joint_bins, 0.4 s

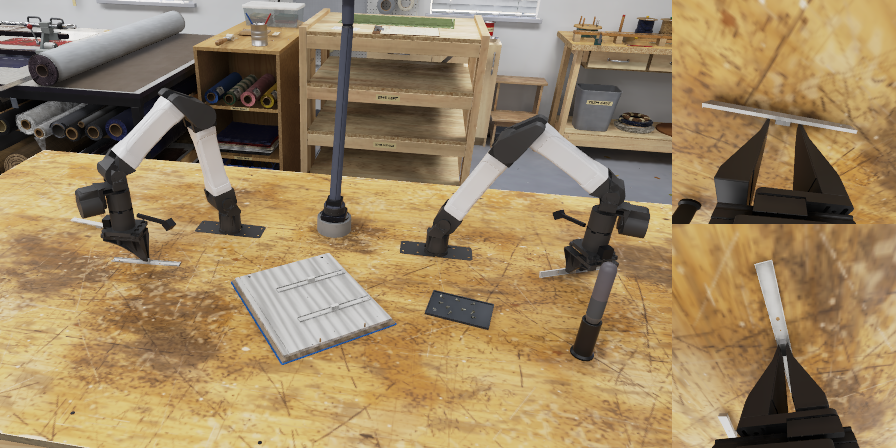R joints -43 10 118 52 90 43, 273 -458 18, 0 0 -100, 100 7 0, 7. L joints -76 28 92 60 90 -53, 110 656 23, 0 0 -100, -40 92 0, 35. Camera 1373 222 798, -86 -14 -49, -17 99 2

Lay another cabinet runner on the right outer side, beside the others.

128 128 128 129 128 128 9 124 120 129 134 128 124 121
